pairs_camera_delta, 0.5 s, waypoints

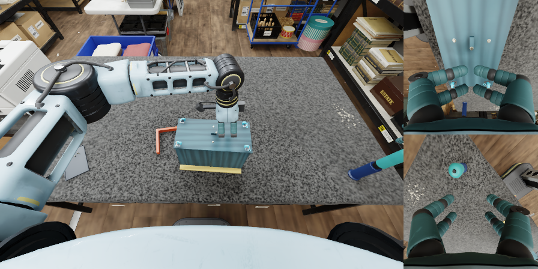R 594 5 454, -1 53 85, -71 59 -38, 56, tips 19 -36 131, 19 36 131, -19 36 131, -19 -36 131. L 89 -22 557, 14 53 83, 7 -85 53, 7, tips 19 12 110, 19 -12 109, -19 -11 110, -19 12 109. Base. Head 0 58. Camera 1452, 0 -53 -85

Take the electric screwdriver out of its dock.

R: position x=+78 y=+27 z=-4 rotation rx=+0.1 ry=+0.6 rz=-0.3 grip=+1 thumb thumb_x=+0 thumb_y=+0 thumb_z=+0 index index_x=+0 index_y=+0 index_z=+0 middle middle_x=+0 middle_y=+0 middle_z=+0 ring ring_x=+0 ring_y=+0 ring_z=+0 | L: position x=+0 y=+0 z=+0 thumb thumb_x=+0 thumb_y=-1 thumb_z=+0 index index_x=+0 index_y=+1 index_z=+1 middle middle_x=+0 middle_y=+1 middle_z=+0 ring ring_x=+0 ring_y=+0 ring_z=+0 | base forward=+0 left=+0 turn_left=+0.0
